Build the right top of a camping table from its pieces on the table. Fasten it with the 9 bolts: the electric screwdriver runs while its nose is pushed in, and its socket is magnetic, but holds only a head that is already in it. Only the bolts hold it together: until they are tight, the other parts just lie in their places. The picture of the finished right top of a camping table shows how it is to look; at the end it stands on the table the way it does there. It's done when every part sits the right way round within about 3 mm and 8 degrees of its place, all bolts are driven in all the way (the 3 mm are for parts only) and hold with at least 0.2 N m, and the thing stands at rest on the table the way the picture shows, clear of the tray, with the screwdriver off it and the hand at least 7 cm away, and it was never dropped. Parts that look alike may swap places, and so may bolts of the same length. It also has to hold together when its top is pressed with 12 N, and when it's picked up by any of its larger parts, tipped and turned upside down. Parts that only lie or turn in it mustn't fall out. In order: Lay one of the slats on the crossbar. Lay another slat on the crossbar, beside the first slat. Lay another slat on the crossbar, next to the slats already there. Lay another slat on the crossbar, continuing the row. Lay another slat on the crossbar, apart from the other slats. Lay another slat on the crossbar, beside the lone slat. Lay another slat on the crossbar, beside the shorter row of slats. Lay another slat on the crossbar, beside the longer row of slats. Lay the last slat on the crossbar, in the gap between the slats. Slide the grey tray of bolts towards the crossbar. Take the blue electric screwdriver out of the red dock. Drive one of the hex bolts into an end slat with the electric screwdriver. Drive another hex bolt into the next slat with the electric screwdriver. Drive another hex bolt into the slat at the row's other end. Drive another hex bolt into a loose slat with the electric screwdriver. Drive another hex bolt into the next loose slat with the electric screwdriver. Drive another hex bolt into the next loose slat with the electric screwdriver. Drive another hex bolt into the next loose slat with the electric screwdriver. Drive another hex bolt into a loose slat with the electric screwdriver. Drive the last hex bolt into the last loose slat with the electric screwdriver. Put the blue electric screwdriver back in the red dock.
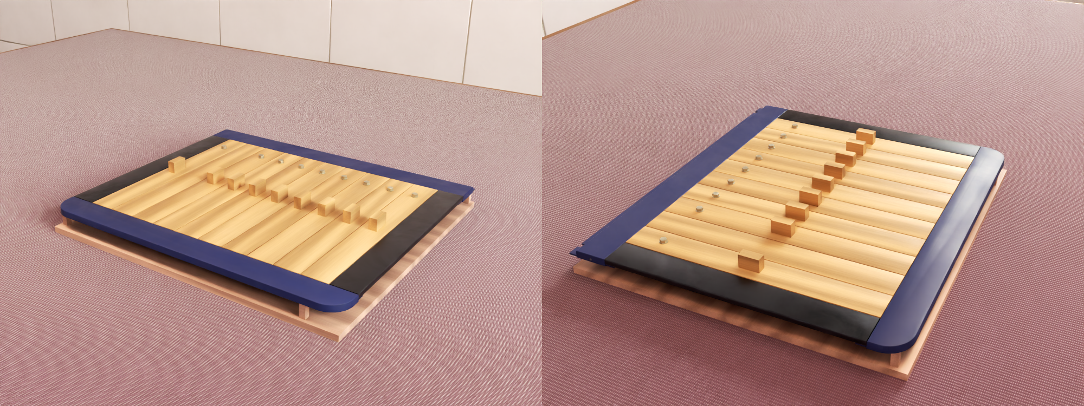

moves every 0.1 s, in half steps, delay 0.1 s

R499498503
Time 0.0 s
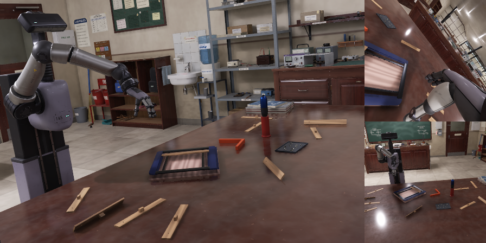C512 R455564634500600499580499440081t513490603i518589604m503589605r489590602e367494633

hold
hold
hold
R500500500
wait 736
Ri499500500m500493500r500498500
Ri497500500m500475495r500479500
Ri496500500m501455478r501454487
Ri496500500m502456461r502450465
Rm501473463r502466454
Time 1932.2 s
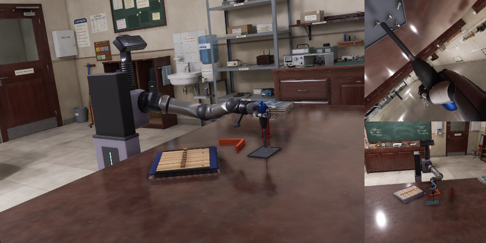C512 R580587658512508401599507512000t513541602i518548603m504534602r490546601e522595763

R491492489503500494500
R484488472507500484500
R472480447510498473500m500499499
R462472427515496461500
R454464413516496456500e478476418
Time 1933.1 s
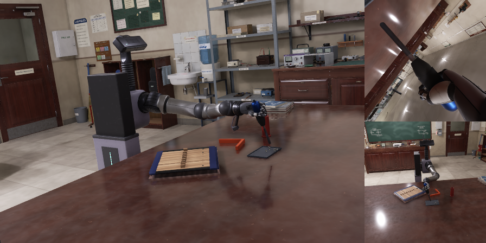C512 R572581639517514403596474513000t513541602i518548603m504535603r490546601e518589746

R427442427509506448500m500499499
R424440429509510448500
R423438431510512450500
R422438434511514452500m500501501
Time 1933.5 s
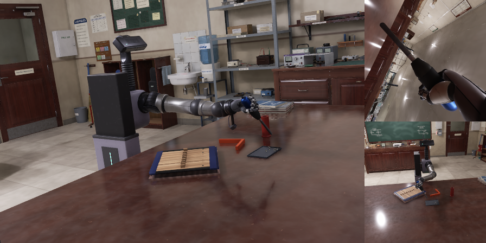C512 R561572627518514403585448508000t513541602i518548603m504535602r490546601e513582737

R421440439514516453500
R421442447514516453500
R424446452517516453500m500499500
R428450456520516454500
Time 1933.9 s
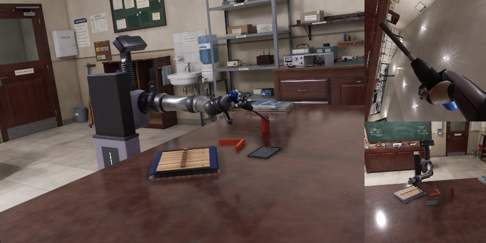C512 R549563616514516402568427498000t513541602i518548603m504535603r490546601e507576729

R436454461522516455500
R441458467523514456500
R447462473526510457500
R454466480528508456500
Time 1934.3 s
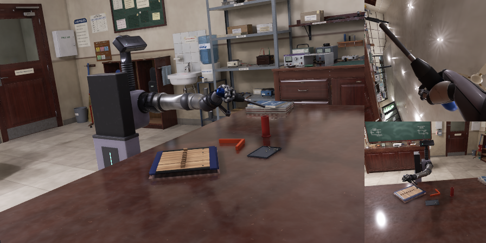C512 R538556608511524404547413483000t513541602i518548603m503535603r490546601e501571724

R461468485529506458500m501500500
R472474491531504459500
R480480498533500460500m500499500
R488486503533498460500m500497498e488460500
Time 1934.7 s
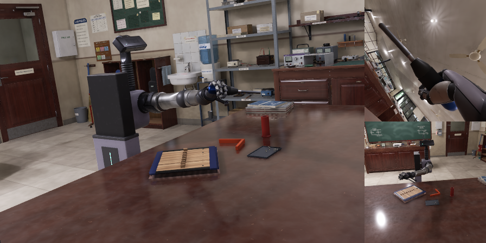C512 R532552605514536408525409468000t513541602i518548603m504536603r490546601e497567721

R496490509531496461500t499509496
R505492516532492463500m500499499
R514502520533490462500
R522504522533488462500
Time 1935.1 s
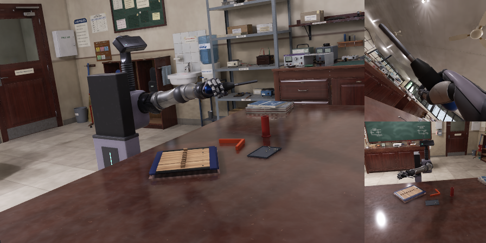C512 R531550604524548415505412452000t513541602i518548603m504535602r490546601e494560721

R526508524533488462500m500500501
R527510526535488461500
R528512528535488461500
R530516531535488461500m500499500
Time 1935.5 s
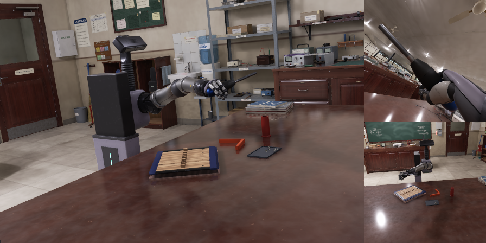C512 R534552607540555427491423437000t513541602i518548603m504536603r490546601e492553722

R533518534536488463500m500499499
R537522536536488463500
R538522538535488464500
R539524540535488464500m500500501
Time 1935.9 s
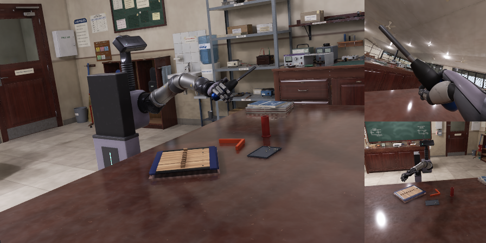C512 R540555612556558441481440423000t513541602i518548603m503535603r490546601e490548723

R540526541536488463500
R540528541537488465500t500508497e480490493
R540530541537488465500m500499500
R539530544538490466500
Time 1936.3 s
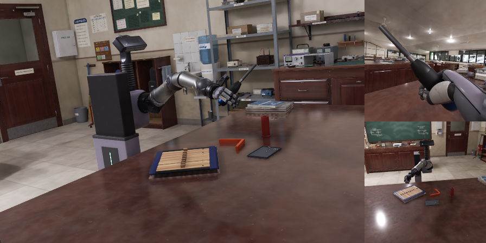C512 R547560618571555456476461411000t513541602i518548603m503536603r490546601e488545724

R541528548538492466500
R542530552539492468500
R542532552539494468500
R540532553542494469500m501500500
